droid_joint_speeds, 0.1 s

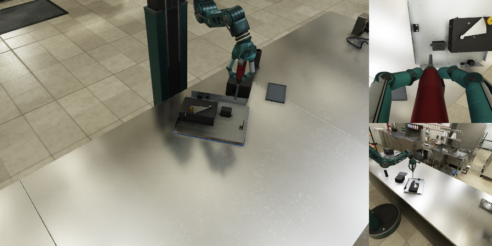R joints 21 27 88 14 -79 160, 556 -156 234, -2 0 -100, -100 -2 2, 28, tips 0 -23 151, 20 11 152, -19 11 152. Torso joints 799. Base. Camera 1154 -1002 932, -54 48 -69, 67 74 0

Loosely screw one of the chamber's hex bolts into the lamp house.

[0.04, -0.04, -0.35, 0.04, 0.38, -0.11, 0.91, 0.000, 0.000, 0.000, 0.000, 0.000, 0.000, 0.000, 0.000, 0.000, 0.000, 0.000, 0.000, 0.00]
